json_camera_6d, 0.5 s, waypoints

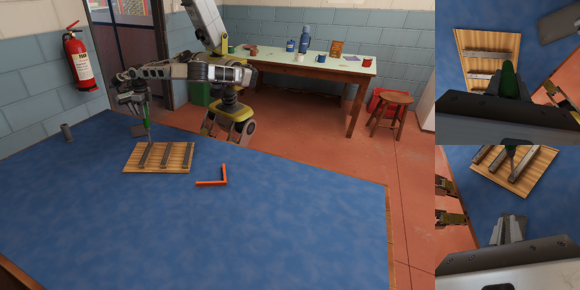R -457 -179 1385, 46 89 3, -71 39 -59, 12. L -353 -149 1208, 1 84 54, 19 -54 82, 28. Base. Camera 734, -1 -84 -55
{"right": {"position": [-0.457, -0.179, 1.385], "rotation": [0.533, -0.250, -0.809, -0.710, 0.388, -0.588], "gripper": 0.012}, "left": {"position": [-0.353, -0.149, 1.208], "rotation": [-0.982, -0.095, 0.163, 0.188, -0.536, 0.823], "gripper": 0.028}, "base": [0.000, 0.000, 0.000]}

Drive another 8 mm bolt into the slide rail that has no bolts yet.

{"right": {"position": [-0.458, -0.178, 1.385], "rotation": [0.532, -0.250, -0.809, -0.710, 0.389, -0.587], "gripper": 0.012}, "left": {"position": [-0.354, -0.144, 1.211], "rotation": [-0.981, -0.097, 0.169, 0.195, -0.536, 0.822], "gripper": 0.000}, "base": [0.000, 0.000, 0.000]}
